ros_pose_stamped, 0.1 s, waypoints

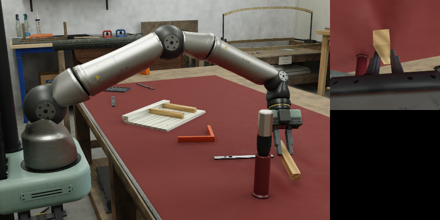R 676 -214 67, -20 -55 -81, 94 -35 0, 20. Base. Camera -14 -1066 496, 34 90 -28, 93 -36 -2
pose: {position: {x: 0.6756, y: -0.2144, z: 0.0672}, orientation: {x: 0.782, y: 0.544, z: -0.251, w: 0.174}}
gripper: {position: 0.0204}
base: {forward: 0.0000, left: 0.0000, turn_left: 0.000}

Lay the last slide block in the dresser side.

pose: {position: {x: 0.6591, y: -0.1607, z: 0.0902}, orientation: {x: 0.820, y: 0.549, z: -0.135, w: 0.088}}
gripper: {position: 0.0002}
base: {forward: 0.0001, left: -0.0004, turn_left: 0.000}
